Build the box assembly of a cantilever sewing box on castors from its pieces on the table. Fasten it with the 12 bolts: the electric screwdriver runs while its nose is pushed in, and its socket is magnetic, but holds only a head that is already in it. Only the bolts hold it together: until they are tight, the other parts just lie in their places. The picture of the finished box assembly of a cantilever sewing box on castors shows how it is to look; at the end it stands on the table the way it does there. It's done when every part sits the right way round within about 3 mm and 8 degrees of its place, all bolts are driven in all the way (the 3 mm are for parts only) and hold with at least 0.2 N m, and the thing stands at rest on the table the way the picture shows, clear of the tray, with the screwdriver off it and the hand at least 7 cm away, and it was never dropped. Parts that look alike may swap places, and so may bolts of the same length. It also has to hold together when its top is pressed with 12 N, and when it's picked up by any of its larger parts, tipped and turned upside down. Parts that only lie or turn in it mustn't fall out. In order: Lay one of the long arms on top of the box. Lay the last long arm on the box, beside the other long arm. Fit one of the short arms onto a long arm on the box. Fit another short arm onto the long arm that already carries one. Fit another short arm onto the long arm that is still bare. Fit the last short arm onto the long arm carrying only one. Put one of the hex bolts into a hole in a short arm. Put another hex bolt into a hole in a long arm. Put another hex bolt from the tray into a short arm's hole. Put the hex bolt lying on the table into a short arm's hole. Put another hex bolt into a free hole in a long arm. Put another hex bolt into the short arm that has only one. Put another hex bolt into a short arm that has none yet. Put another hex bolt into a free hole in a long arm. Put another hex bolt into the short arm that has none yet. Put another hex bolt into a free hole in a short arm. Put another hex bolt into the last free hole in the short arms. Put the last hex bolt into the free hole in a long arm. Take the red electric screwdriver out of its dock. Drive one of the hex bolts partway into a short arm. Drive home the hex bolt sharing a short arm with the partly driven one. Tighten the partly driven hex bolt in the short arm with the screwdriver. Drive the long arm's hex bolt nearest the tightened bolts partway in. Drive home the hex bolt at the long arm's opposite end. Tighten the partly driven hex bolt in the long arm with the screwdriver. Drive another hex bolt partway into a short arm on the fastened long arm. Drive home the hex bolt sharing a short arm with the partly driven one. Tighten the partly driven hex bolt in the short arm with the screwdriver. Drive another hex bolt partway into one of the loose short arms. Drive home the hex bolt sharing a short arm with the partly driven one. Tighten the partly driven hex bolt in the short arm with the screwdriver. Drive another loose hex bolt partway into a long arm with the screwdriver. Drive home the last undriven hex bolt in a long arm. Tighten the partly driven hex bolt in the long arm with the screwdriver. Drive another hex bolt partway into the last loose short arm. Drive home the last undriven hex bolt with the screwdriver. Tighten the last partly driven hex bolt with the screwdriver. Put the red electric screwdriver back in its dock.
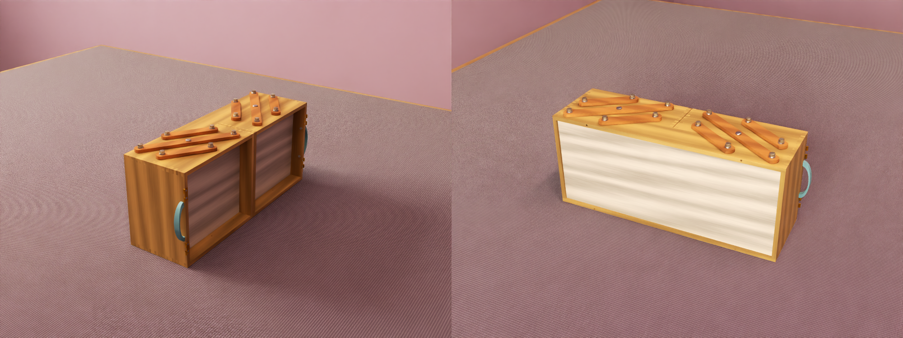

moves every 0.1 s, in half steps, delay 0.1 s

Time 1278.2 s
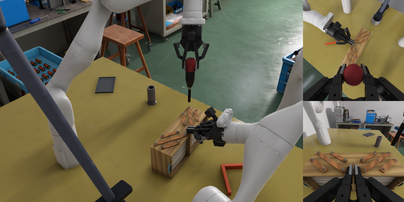C537 R528699475423536552556500583003e595595411 L531652511496587450400501510036e466583512

hold
hold
hold
hold
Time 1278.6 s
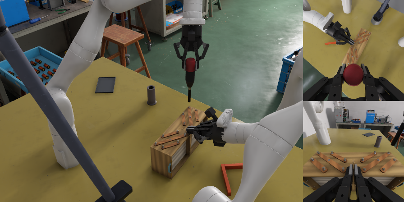C537 R528699475423536552556500583004e595595411 L531652511496587450400501510036e466583512

hold
L500500500
L500516500
L502530501
